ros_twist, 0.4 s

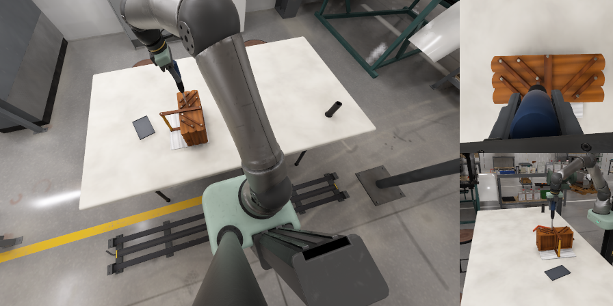R 587 191 343, -1 -23 -97, -100 0 1, 34. Base. Camera -10 134 802, 39 -11 -91, -28 -96 0

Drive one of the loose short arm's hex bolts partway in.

twist: {linear: {x: 0.004, y: -0.020, z: -0.008}, angular: {x: 0.00, y: 0.00, z: 0.00}}
gripper: {position: 0.024}
cmd_vel: {linear: {x: 0.000, y: 0.000}, angular: {z: 0.000}}
